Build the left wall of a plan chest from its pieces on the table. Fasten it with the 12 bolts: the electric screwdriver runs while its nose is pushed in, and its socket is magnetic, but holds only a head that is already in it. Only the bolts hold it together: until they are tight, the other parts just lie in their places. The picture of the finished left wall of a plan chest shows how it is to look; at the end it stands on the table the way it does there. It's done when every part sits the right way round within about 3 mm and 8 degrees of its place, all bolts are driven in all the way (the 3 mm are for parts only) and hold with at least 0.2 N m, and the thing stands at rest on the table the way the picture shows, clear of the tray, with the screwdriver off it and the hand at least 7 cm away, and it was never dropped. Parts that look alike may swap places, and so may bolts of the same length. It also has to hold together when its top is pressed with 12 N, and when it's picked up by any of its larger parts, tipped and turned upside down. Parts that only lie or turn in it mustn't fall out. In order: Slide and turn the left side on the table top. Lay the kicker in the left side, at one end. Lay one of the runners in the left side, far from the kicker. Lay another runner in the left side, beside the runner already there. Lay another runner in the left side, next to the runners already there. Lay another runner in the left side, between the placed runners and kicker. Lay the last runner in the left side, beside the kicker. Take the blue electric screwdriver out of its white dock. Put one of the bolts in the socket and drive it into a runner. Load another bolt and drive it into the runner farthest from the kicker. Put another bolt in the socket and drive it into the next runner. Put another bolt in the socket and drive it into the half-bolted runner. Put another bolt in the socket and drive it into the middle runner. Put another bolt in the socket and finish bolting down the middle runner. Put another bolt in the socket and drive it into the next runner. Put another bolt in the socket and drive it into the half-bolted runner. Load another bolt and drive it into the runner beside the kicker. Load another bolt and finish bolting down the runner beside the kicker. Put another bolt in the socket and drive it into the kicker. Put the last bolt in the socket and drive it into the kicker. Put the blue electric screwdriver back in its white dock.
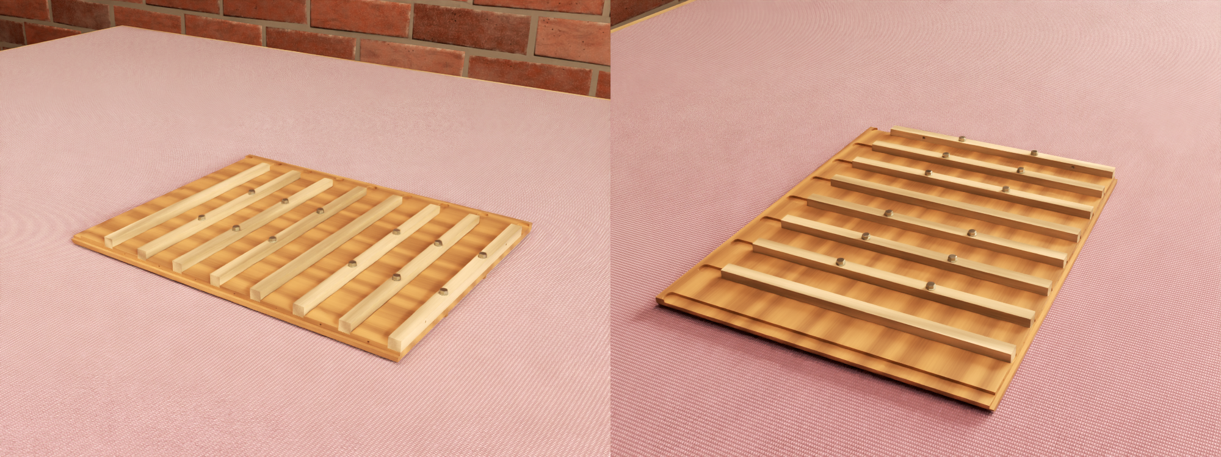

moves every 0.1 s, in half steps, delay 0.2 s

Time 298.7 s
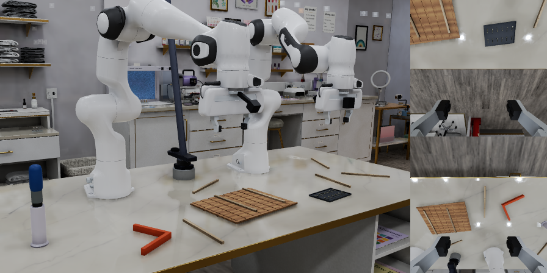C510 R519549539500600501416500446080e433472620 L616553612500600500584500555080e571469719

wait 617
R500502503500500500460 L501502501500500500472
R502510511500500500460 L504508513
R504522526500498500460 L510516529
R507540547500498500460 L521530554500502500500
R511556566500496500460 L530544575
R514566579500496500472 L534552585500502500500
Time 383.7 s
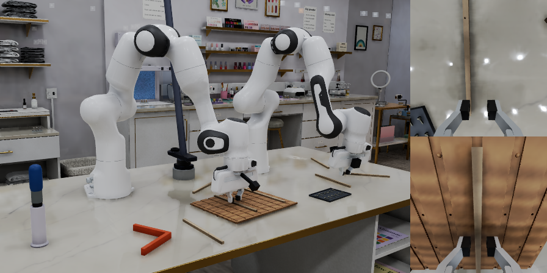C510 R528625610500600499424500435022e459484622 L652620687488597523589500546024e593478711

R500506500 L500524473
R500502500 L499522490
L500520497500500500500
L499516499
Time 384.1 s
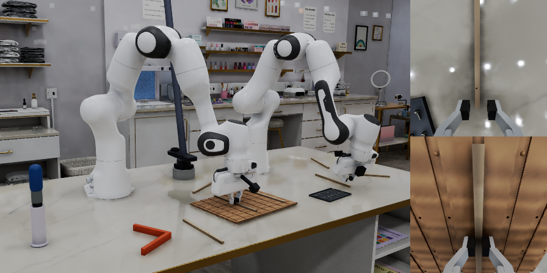C510 R528626610500600499424500435009e460485622 L652624678484594531589500546024e596484703

L499514499
L499510501
L499508501
L500504500
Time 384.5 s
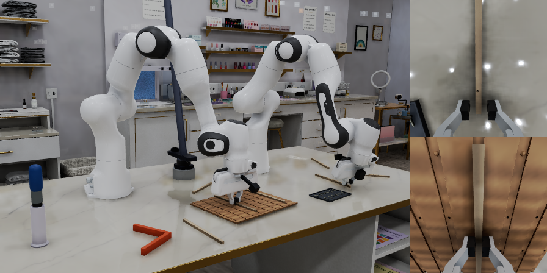C510 R528626610500600499424500435009e460485622 L652627678484594531589500546024e597486700

hold
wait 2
L500500500500500500476
hold
hold
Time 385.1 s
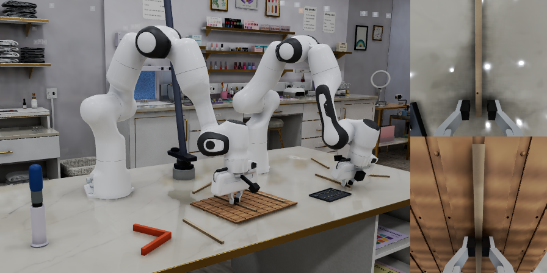C510 R528626610500600499424500435009e460485622 L652628678484594531589500546024e598487700

hold
hold
hold
hold
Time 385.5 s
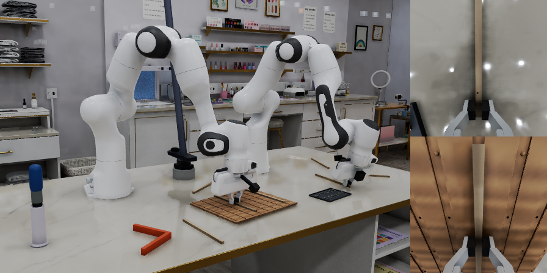C510 R528626610500600499424500435009e460485622 L652628678484594531589500546008e598487700

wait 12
R499502496500494500500
R499502490500486500500
R497502481500472500500
R496502471500458500500
R492502464501450499500
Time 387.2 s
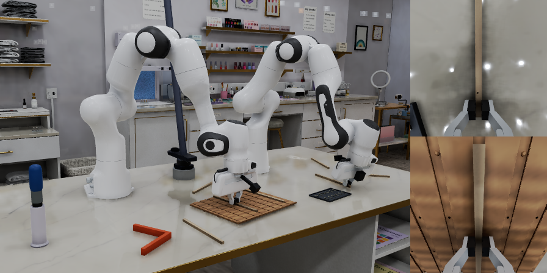C510 R528626609500600499428500430009e460485621 L652628678484594531589500546008e598487700

R492502461500446500500
R492502464500444500500
R492502464500442500500
R491500463500444500500
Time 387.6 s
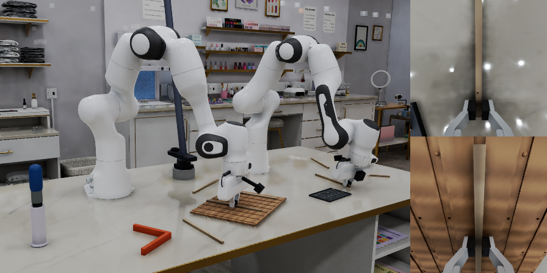C510 R526626602500600500458500409009e458486615 L652628678484594531589500546008e598487700

R491500463500444500500
R494500463500444500500
R495500464500446500500
R494498463500448500500
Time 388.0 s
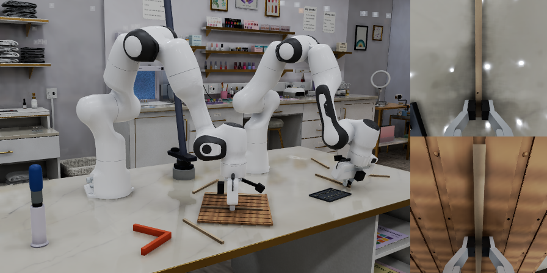C510 R525626596500600500493500400009e455487609 L652628678484594531589500546008e598487700

R493498466500450500500 L500502500
R496500474501460499500
R497498481501472499500
R496498490500484500500
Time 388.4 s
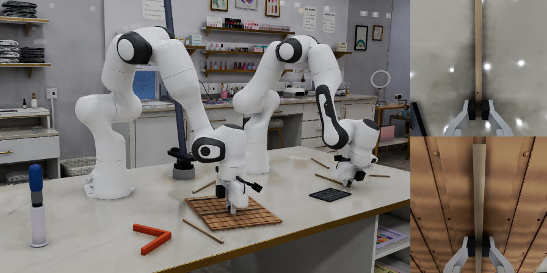C510 R523627588500600501536501407009e451488603 L652628678484594531589500546008e598487700

hold
hold
hold
hold
hold
